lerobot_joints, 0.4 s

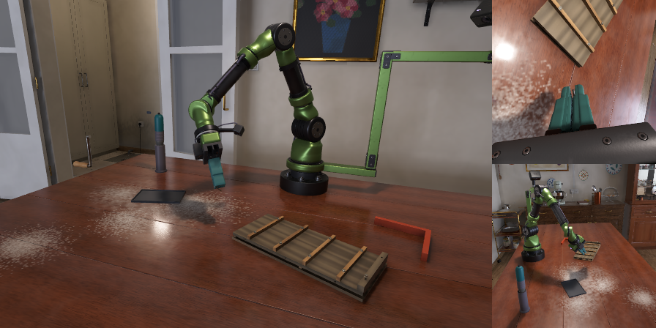R joints 38 23 -9 114 34 68 -42, 357 -174 110, 44 44 -79, 70 38 60, 6. Camera 1030 119 371, -91 -30 -27, -32 95 3
{"j1.pos": 38.1, "j2.pos": 23.2, "j3.pos": -9.2, "j4.pos": 114.5, "j5.pos": 34.1, "j6.pos": 67.6, "j7.pos": -41.6, "grip.pos": 6}

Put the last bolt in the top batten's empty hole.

{"j1.pos": 32.7, "j2.pos": 18.3, "j3.pos": -0.8, "j4.pos": 120.5, "j5.pos": 36.6, "j6.pos": 60.4, "j7.pos": -58.6, "grip.pos": 0}
